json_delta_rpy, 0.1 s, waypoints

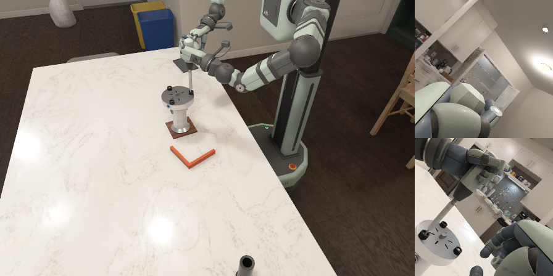R 483 69 1042, 31 34 -89, 80 41 44, 6, tips 15 26 90, 15 53 92, 5 36 62, -8 34 55. L 544 152 1147, 5 -98 20, -97 -9 -20, 0, tips 32 -51 88, 17 -31 66, 5 -27 62, -7 -23 59. Base. Camera 745 1123 1613, -20 -68 -70, -96 29 -1

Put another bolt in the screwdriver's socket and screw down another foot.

{"right": {"position": {"x": 0.7, "y": 0.1, "z": -0.8}, "thumb": {"thumb_x": -0.2, "thumb_y": -0.3, "thumb_z": 0.3}, "index": {"index_x": 1.0, "index_y": 0.8, "index_z": -0.9}, "middle": {"middle_x": -0.1, "middle_y": 0.1, "middle_z": 0.2}, "ring": {"ring_x": 0.0, "ring_y": 0.0, "ring_z": 0.1}}, "left": {"position": {"x": -0.1, "y": -0.5, "z": 1.1}, "rotation": {"roll": -0.3, "pitch": 0.6, "yaw": 0.1}, "thumb": {"thumb_x": -3.9, "thumb_y": -11.0, "thumb_z": -6.2}, "index": {"index_x": 0.6, "index_y": -6.0, "index_z": -23.0}, "middle": {"middle_x": 0.2, "middle_y": -11.0, "middle_z": -17.9}, "ring": {"ring_x": -1.0, "ring_y": -11.0, "ring_z": -18.8}}, "base": {"forward": 0.1, "left": -0.6, "turn_left": 0.0}}
